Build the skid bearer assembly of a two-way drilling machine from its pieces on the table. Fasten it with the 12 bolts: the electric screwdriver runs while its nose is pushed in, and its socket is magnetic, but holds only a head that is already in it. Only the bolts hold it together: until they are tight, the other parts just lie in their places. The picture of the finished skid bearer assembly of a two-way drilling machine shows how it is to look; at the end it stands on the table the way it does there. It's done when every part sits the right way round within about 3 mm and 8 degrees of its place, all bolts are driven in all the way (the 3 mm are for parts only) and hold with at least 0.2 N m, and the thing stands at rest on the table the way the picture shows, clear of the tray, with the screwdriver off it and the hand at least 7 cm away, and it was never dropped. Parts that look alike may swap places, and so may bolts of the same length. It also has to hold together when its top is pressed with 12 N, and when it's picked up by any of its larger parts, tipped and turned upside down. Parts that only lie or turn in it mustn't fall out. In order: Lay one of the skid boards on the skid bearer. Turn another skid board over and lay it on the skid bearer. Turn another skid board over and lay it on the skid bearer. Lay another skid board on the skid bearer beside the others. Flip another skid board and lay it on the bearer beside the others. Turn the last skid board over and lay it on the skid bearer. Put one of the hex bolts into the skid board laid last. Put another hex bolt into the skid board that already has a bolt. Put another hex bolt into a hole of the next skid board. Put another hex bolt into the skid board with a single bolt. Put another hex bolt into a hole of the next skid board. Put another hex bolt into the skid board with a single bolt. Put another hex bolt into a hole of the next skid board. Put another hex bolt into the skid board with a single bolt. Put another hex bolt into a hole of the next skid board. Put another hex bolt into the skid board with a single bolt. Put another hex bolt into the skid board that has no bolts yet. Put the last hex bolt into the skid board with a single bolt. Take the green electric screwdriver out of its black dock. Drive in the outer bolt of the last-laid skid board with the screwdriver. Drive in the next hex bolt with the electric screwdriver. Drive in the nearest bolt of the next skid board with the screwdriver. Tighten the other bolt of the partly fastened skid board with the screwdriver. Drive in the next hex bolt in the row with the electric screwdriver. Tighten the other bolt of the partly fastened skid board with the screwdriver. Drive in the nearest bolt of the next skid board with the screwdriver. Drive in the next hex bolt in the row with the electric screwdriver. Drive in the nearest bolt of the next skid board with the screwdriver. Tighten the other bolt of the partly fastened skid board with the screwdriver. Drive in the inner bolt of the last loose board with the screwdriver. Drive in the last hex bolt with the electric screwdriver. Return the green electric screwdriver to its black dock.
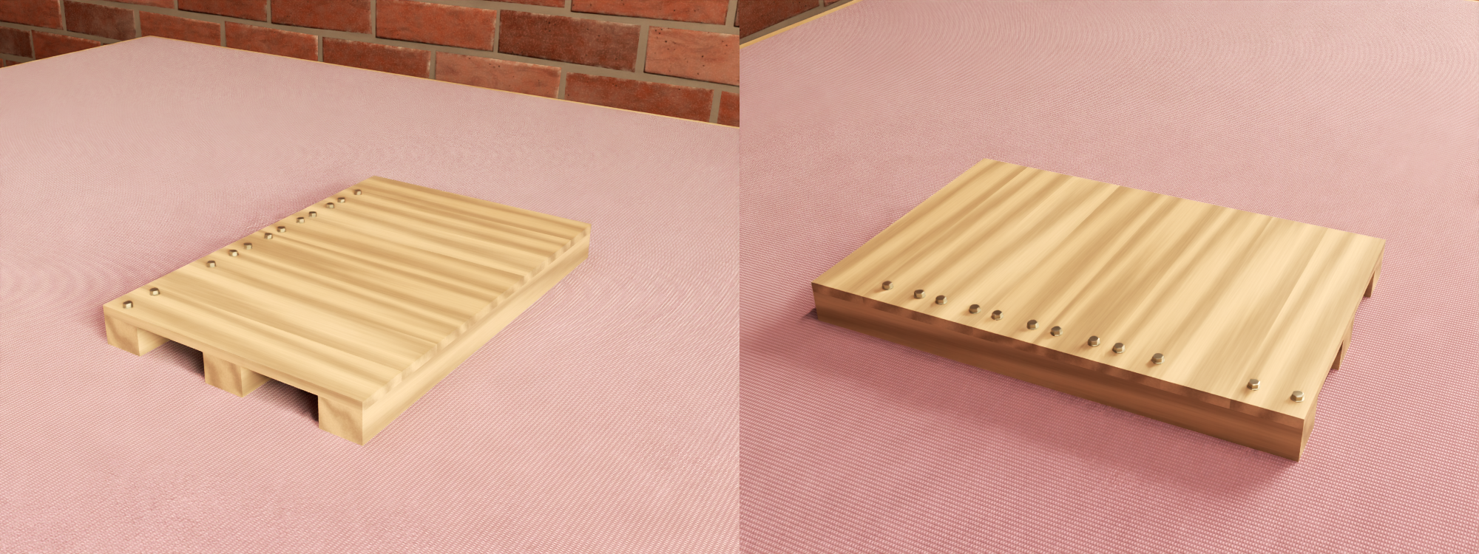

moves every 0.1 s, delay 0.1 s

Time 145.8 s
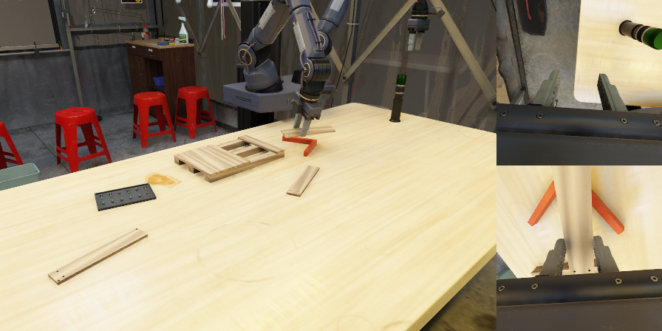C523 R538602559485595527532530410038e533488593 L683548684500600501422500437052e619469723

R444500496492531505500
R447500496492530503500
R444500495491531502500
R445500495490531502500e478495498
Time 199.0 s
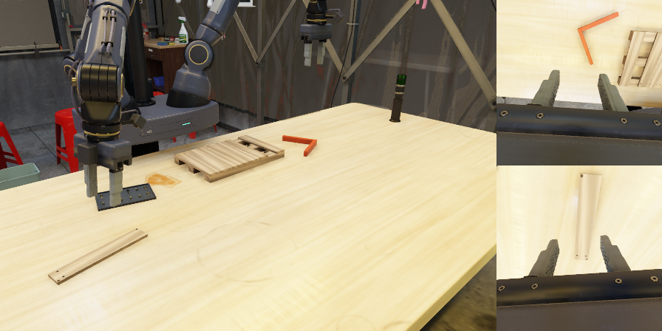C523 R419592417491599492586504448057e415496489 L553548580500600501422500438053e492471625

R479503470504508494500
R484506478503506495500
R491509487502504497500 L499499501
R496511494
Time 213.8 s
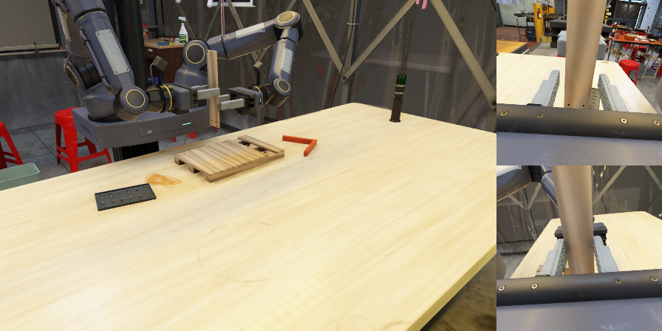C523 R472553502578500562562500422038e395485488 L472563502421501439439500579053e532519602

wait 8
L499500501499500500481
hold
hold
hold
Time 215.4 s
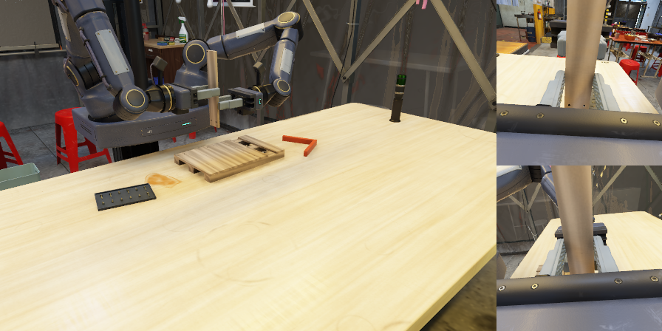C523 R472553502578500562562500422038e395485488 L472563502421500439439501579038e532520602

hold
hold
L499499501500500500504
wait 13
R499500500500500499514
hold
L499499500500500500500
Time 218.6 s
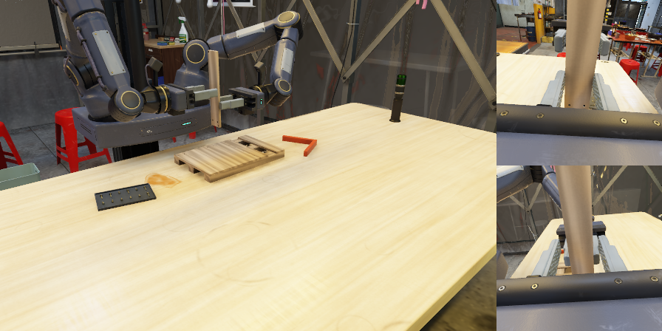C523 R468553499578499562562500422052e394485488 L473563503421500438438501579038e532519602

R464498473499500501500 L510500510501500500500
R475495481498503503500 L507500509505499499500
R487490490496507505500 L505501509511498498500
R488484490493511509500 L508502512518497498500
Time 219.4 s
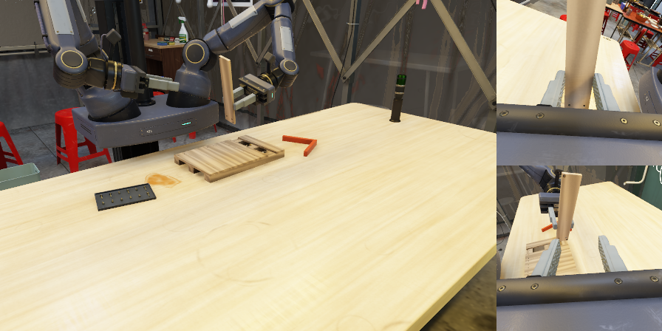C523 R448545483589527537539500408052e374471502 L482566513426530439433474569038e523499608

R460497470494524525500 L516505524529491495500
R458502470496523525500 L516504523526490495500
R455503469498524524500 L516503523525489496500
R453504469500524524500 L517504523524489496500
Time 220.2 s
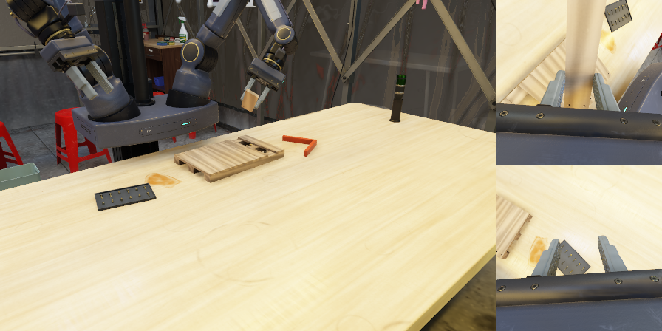C523 R411546457553583484470501405052e347464529 L496571531451578460413452513038e501475608

R449503473511524523500 L513522518520483491500
R450502475513524522500 L514523517520481490500
R454502478514523520500 L513523516520480489500
R460501482514520516500 L513523517519478488500
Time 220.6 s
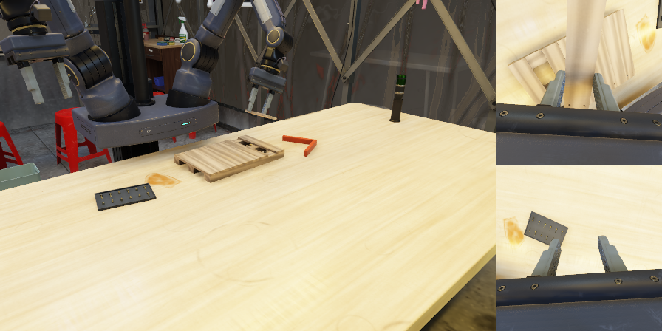C523 R390547446519597485439500421052e352464525 L502581538471592475409465478038e496472605

R467500486513517513500 L513522518518477487500
R476500492509512509500 L511519516517479487500
R486500496505506505500 L508514513514482489500
R493500500502502502500 L505509509510487492500
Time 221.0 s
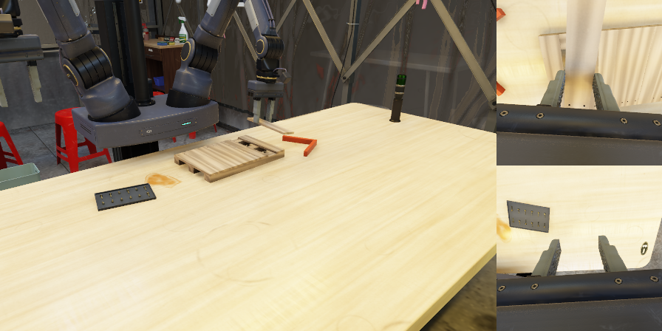C523 R378547440501600499423500436052e361465515 L508590545493600494417491445038e492470595

R498499501501501501500 L503505506506492495500
hold
hold
hold
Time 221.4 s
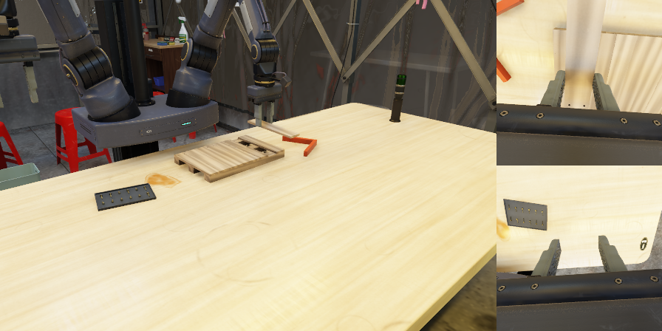C523 R377547440500600500422500437052e362466513 L509592547500600501422501437038e489470588

hold
L500500501
B495500500
B482499500
R499499503 B466498500
B454497499
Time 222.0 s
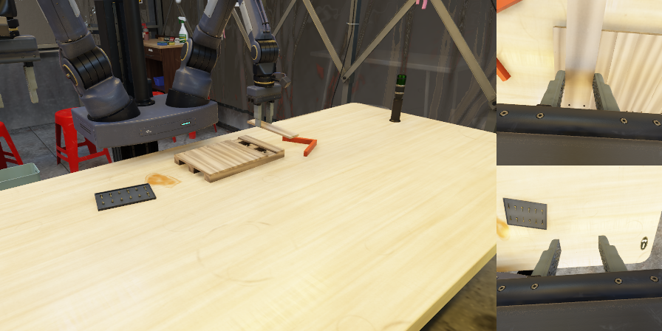C523 R376547441500600500422500437052e361466516 L508592548499600502422501437038e487470590

B452497499
B456498499
B470499500
hold
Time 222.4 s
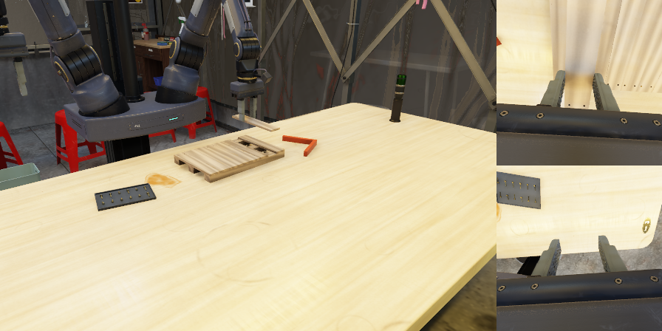C523 R362547457500600500422500438052e348466530 L494592563500600501422501437038e474470605

hold
hold
hold
hold
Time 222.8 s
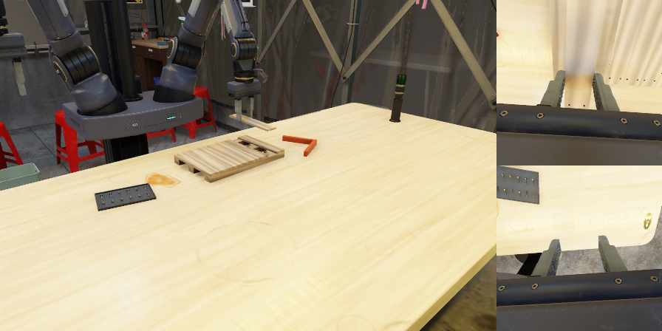C523 R361547458500600500422500438052e346466532 L493592565500600502422501437038e473470607

hold
hold
hold
hold
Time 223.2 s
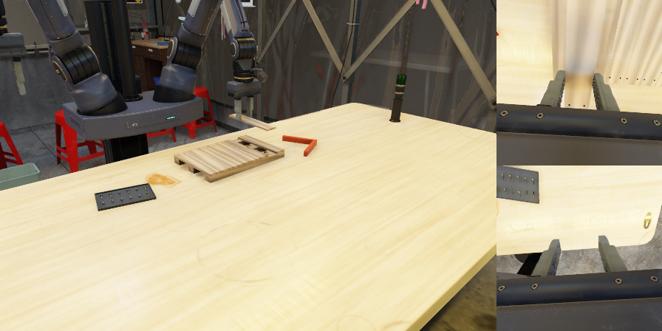C523 R360547459500600500422500438052e346466532 L492592565500600501422501437038e473470607

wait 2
L500500501
L499504501
L499509502
L499517502500499500500
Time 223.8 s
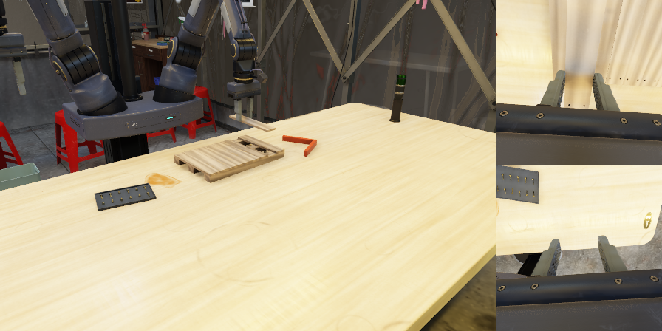C523 R360547459500600500422500438052e346466532 L492593565500600501422501437038e473471606

L499523502
L499526502
L500525502
L500519501
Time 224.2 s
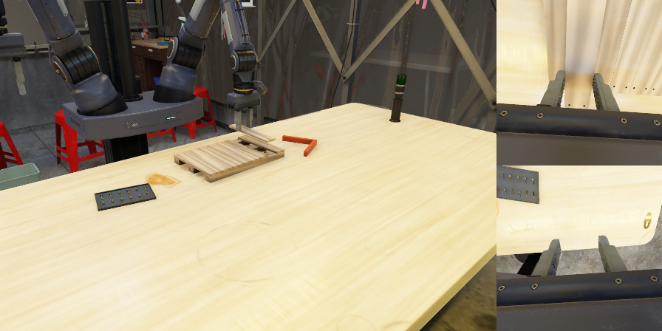C523 R360547458500600500422500438052e346466532 L492603566499600502423501436038e476475600

L500514501
L500509501
L501505501
L500502501
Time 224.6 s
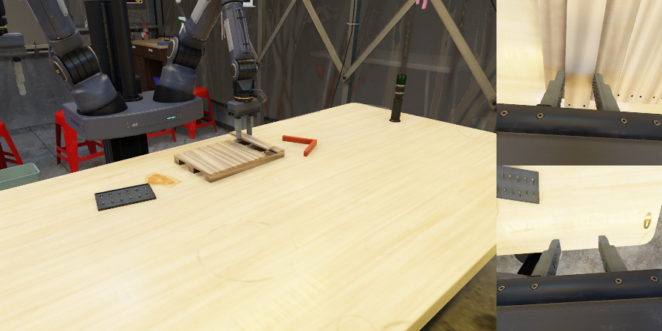C523 R360547459500600500422500438052e346466532 L492609566500600501423501436038e479478595

hold
hold
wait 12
L500500500500499499500
L501501499
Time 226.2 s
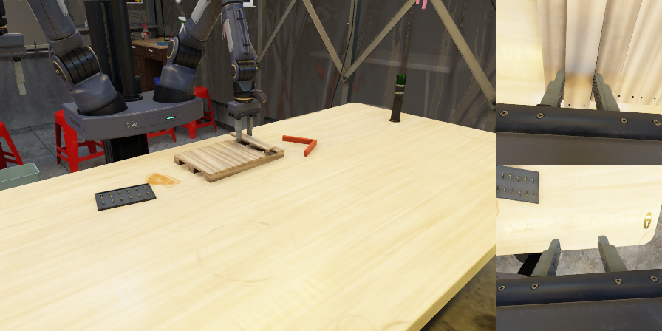C523 R360547459500600500422500438052e346466532 L492609566500600501423501436038e479479594

L501503498501500498500
L502503497502499496500
L502504497502499496500
L501504498502500497500
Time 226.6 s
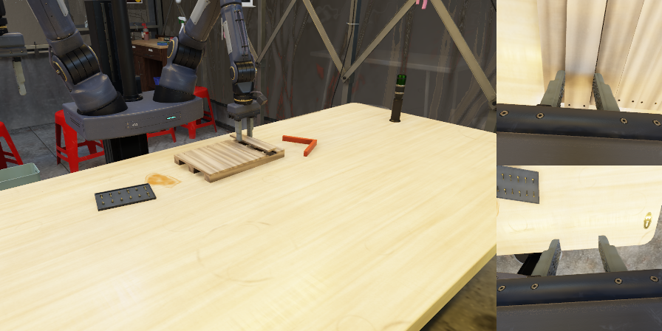C523 R360547459500600500422500438052e346466532 L493610565503600503424504436038e477479591

L501504500501500498500
L500503499
L499502499
L498500499
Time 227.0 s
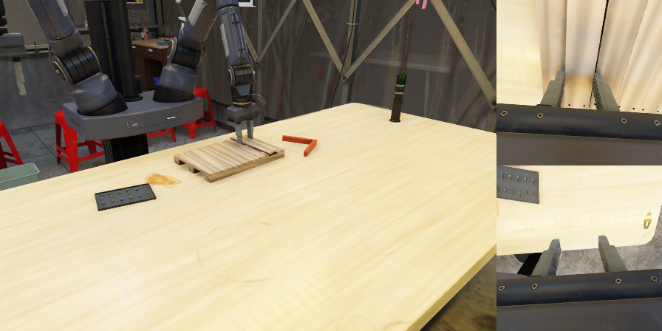C523 R360547458500600500422500438052e346466532 L493612564506600505424508435038e475481586

L498500499499500501500
L499500500498500502500
L499501500497500503500
L499501500496500504500
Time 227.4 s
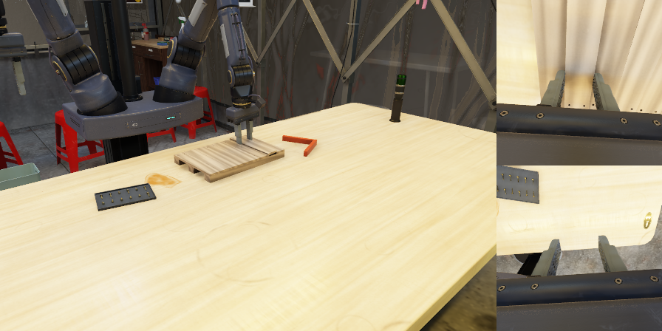C523 R360547459500600500422500438052e346466532 L493612563505600504424506435038e476481587

hold
L500500500498499502500
hold
hold
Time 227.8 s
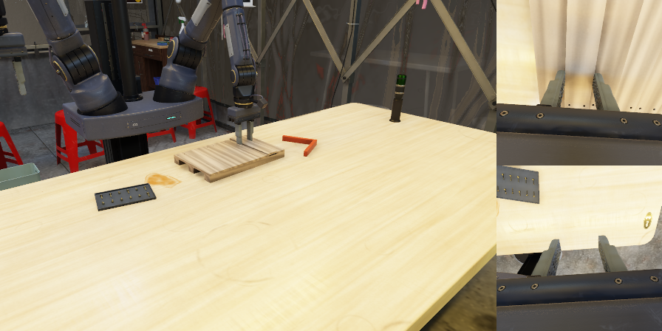C523 R360547459500600500422500438052e346466532 L493613563500600500424501435038e480482590

L499499501
hold
hold
hold
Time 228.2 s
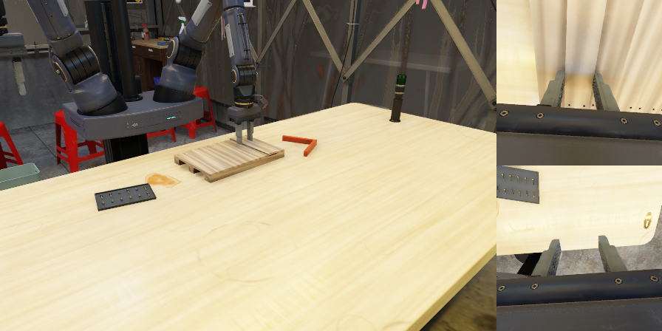C523 R360547459500600500422500438052e346466532 L493613563500600500424500435038e480482591

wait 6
L499500500500500500514
L499500500500500500510
hold
hold
hold
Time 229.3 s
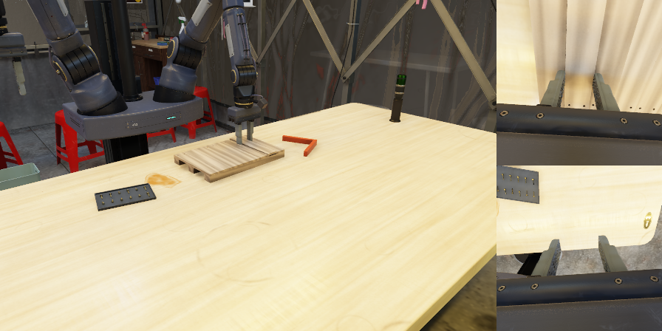C523 R360547459500600500422500438052e346466532 L493613563500600500424500435039e480482590

hold
L500499501
L500497501
L500494501
L499488502
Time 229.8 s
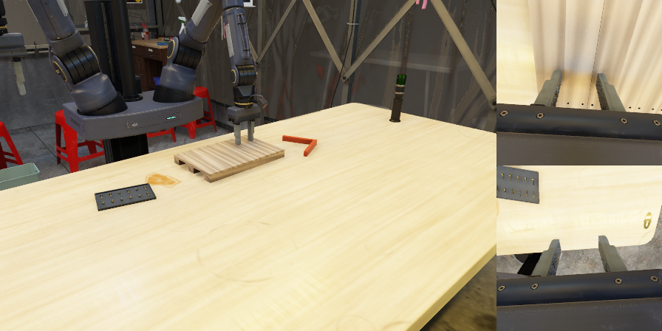C523 R360547458500600500422500438052e346466532 L492613563500600500424500435048e480482591

L498482502
L498477503
L498477503
L498482503
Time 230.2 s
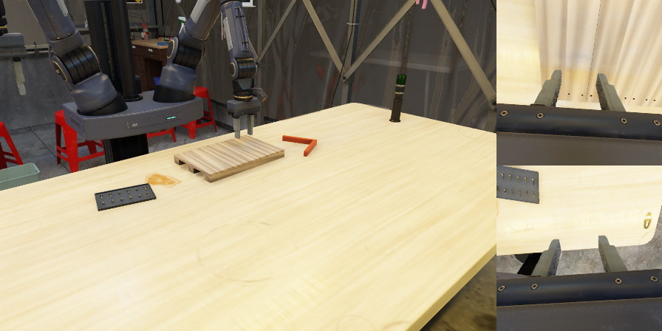C523 R360547459500600500422500438052e346466532 L492606563500600500424500435048e477477596

L499490502
L500496502
L500498501
hold
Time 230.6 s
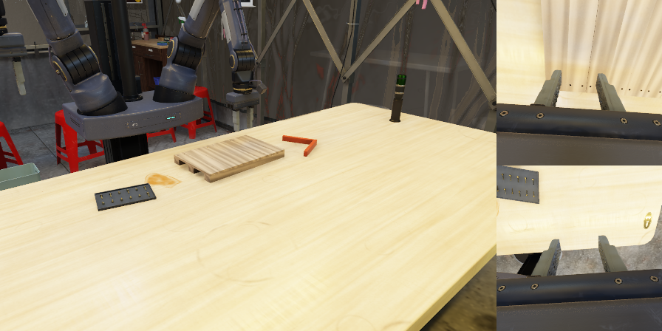C523 R360547459500600500422500438052e346466532 L492601564500600500424500435048e475474600

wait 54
R500499501500500500540
R500497501500500500540 L500497501
R501495502500500500540 L500494501
R505493504500498500540 L500491501
R511492506500495500540 L500487502
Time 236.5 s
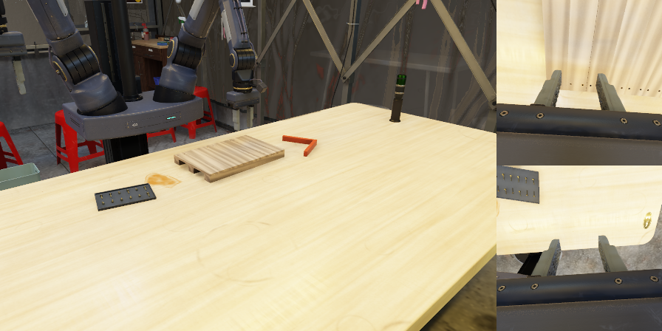C523 R361546459500600500422500438053e346466532 L492600564500600500424500435048e475474601

R522492511500491500540 L503481503
R532494515500487500528 L506474505
R542496519500483500500 L509466507
R548498522500480500500 L511460510
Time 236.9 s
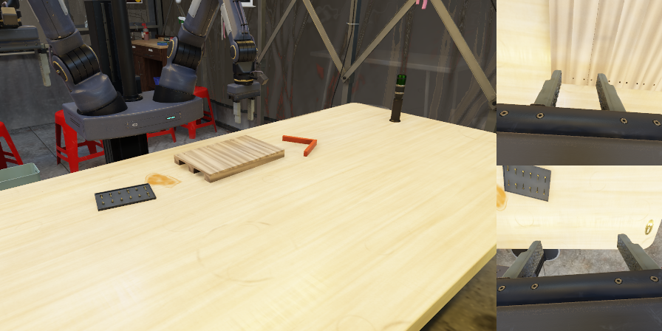C523 R369544462500600500430500429109e345465534 L493592565500600500424500435048e473470607

R550498523499480500500 L513457511500501501500
R550500523500479500500 L515454513
R546505521500479500500 L515453513
R541512519500480500500 L514454513
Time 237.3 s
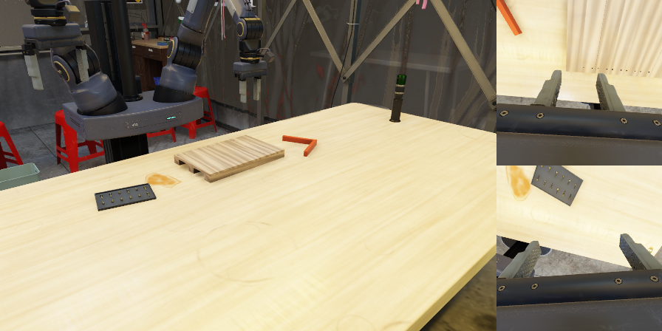C523 R390543471500600500454500411110e349464534 L498574569499600499423499436048e468466622

R536522517500480499500 L514455513
R531531515500479499500 L517457516501501500500
R524540512500480499500 L521466519
R520547510500480500500 L525475522
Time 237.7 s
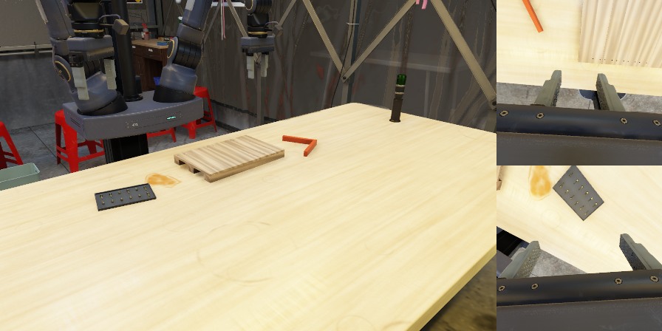C523 R406552478500600500482500402110e356465531 L505556575499600500423499436048e463464632

R520551511500479500500 L531484527
R520550511500479499500 L535491530
R520549510500480499500 L538496531500501499500
R519546509499481499500 L538498530
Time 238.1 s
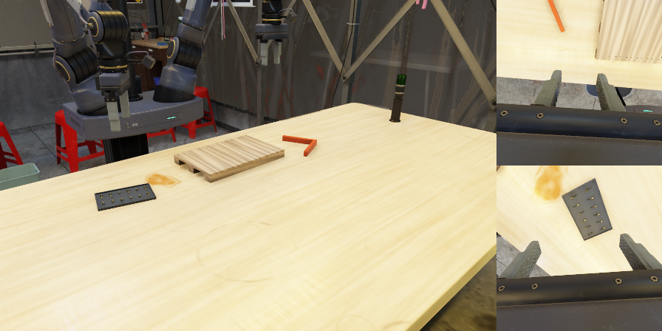C523 R415573482499600500513500401110e366470524 L518548585499600500423499436048e463464635

R518542508499482499500 L535499528
R516536508500484499500 L529499523
R511525506500489500500 L521499517
R507515504500493500500 L513499510
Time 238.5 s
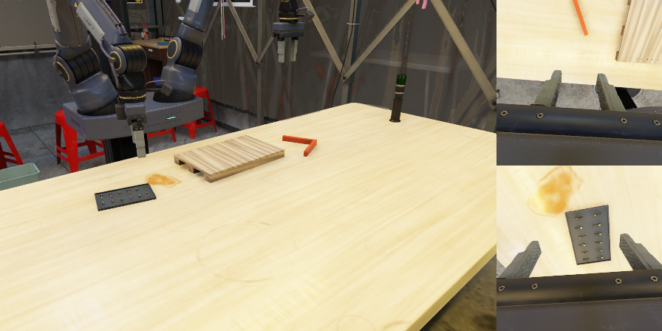C523 R423591485500600500538500407110e377477516 L533548596499600500422500437048e467466632

R503506502 L505499505
hold
hold
hold
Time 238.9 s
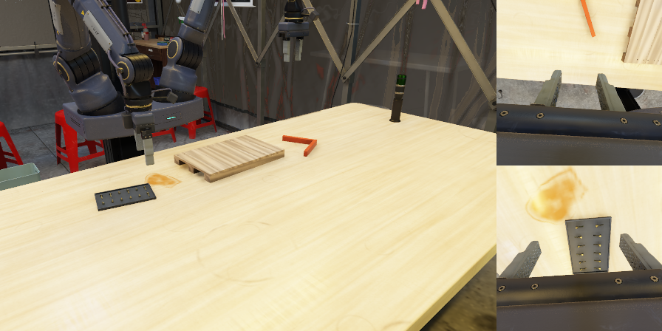C523 R425595486500600500544500410110e380479514 L536548599500600500422500437048e469466631

hold
B500498500
B500488500
B500472500
B500458499
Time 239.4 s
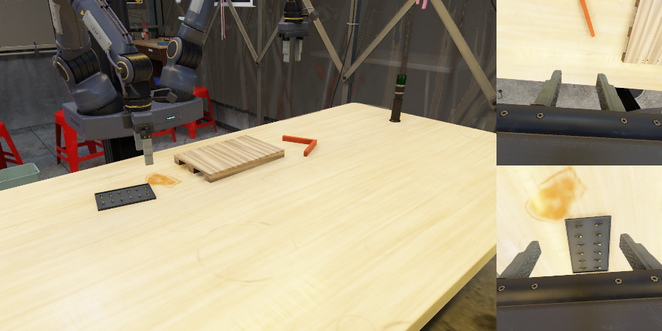C523 R424595486500600500543500410110e378479513 L536548598500600500422500437048e467466630

B500452499
L498499500 B500458499
B500471500
hold
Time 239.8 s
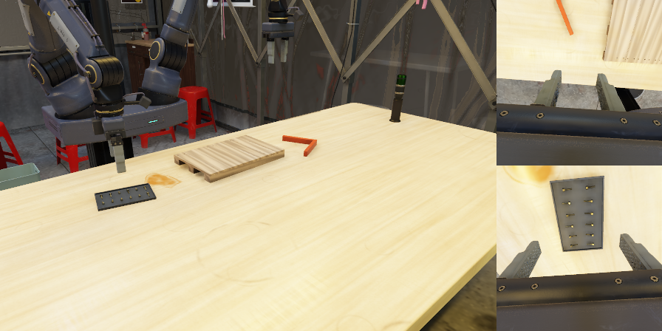C523 R409595473500600500543500410110e364479502 L520547585500600500422500437048e453466619

hold
hold
hold
hold
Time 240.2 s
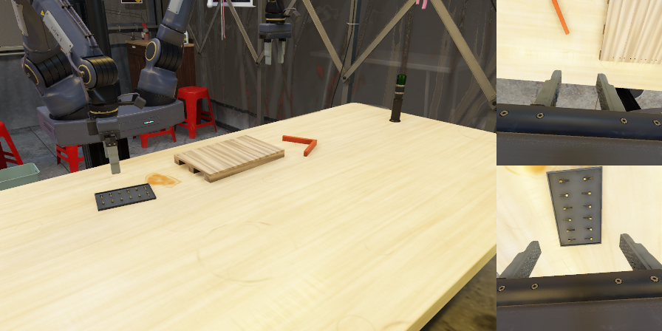C523 R408595473500600500543500410110e362479501 L519548585500600500422500437048e451466617

hold
hold
hold
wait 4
R499502501
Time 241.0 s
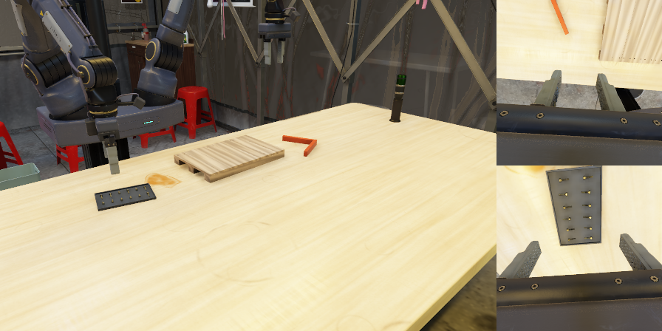C523 R407595472500600500543500410110e362479501 L519548584500600500422500437048e451466617

R499504501
R499507501
R500509501
R500510501
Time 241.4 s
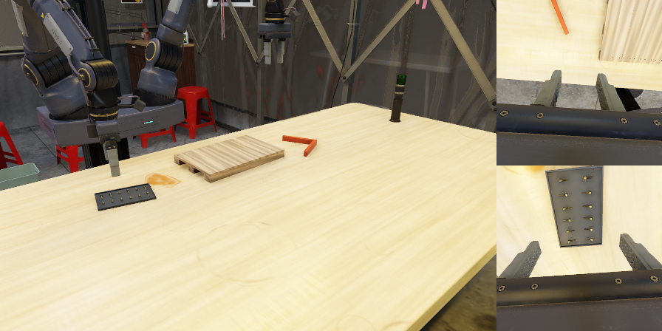C523 R407597473500600500543500410110e363480500 L519548585500600500422500437048e451466617

R500508500
R499506500
R499504500
hold
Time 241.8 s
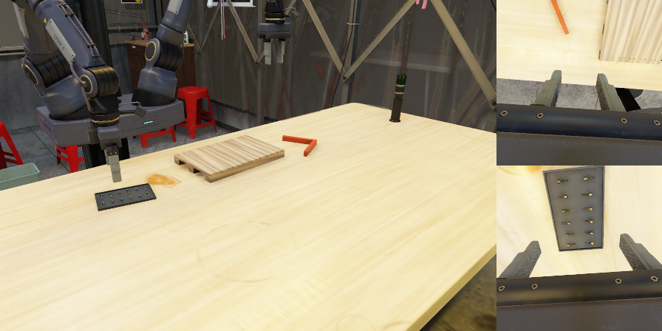C523 R408601472500600500543500410110e365482499 L519548584500600500422500437048e451466617

hold
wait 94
R499500500
R500504501
R502511502
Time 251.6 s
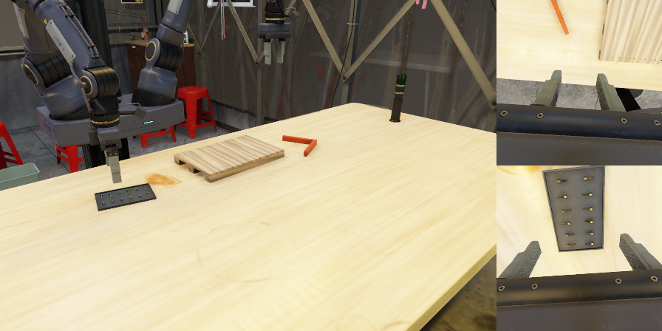C523 R408601472500600500543500410110e365482498 L519548585500600500422500437048e451466617

R505520503
R507527504
R507530505
R507529504
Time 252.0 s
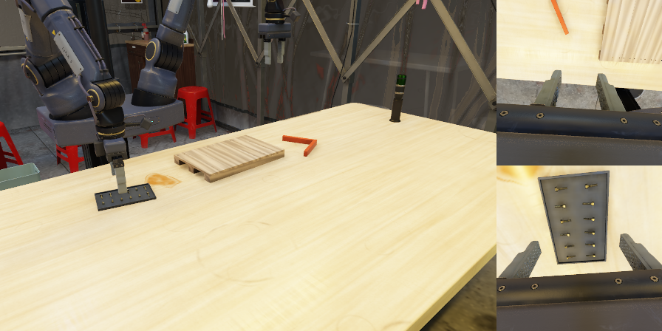C523 R410610474500600500543500410110e370486496 L519548584500600500422500437048e451466617

R504522503
R501515502
R500508501
R500505500
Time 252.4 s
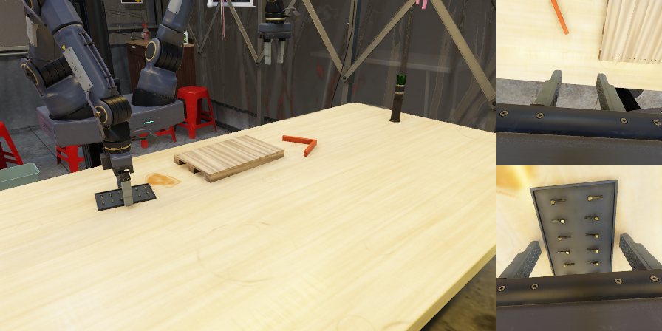C523 R412619475500600500543500410110e376493494 L519548584500600500422500437048e451466617

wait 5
R499500500500500500460
R499500500500500500460
R499500500500500500460
hold
